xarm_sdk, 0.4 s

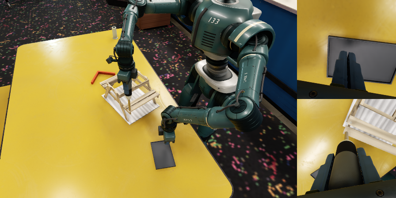R 500 26 263, 1 0 -100, -58 -81 0, 36. L 382 236 50, -1 -2 -100, 31 95 -2, 2. Base. Camera 667 712 885, -26 -66 -70, -93 37 0
right.set_servo_cartesian([499.9, 25.7, 262.7, -179.9, -0.6, -35.5])
right.set_gripper_position(274)
left.set_servo_cartesian([382.4, 235.9, 50.2, -178.6, 0.0, 161.8])
left.set_gripper_position(13)
base.move(0.0, 0.0, 0.0)

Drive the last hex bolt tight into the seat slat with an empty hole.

right.set_servo_cartesian([501.9, 24.6, 259.7, -180.0, -0.4, -35.4])
right.set_gripper_position(0)
left.set_servo_cartesian([388.3, 236.3, 86.8, -175.9, -3.6, 193.2])
left.set_gripper_position(2)
base.move(0.0, -0.1, 0.0)
